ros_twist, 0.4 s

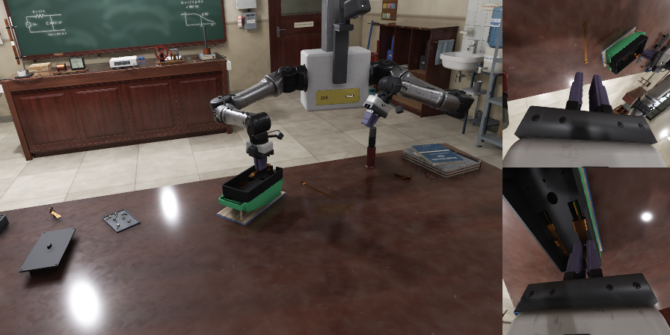R 529 -407 185, -7 2 -100, 71 71 -3, 7. L 396 46 281, 21 -54 -82, 27 -77 58, 14. Base. Camera 1873 -471 779, -91 2 -41, 5 100 -6

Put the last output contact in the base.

right_twist: {linear: {x: 0.007, y: -0.048, z: -0.113}, angular: {x: -0.03, y: -0.13, z: 0.21}}
right_gripper: {position: 0.000}
left_twist: {linear: {x: -0.004, y: 0.006, z: 0.010}, angular: {x: 0.00, y: 0.00, z: 0.00}}
left_gripper: {position: 0.014}
cmd_vel: {linear: {x: 0.000, y: 0.000}, angular: {z: 0.000}}
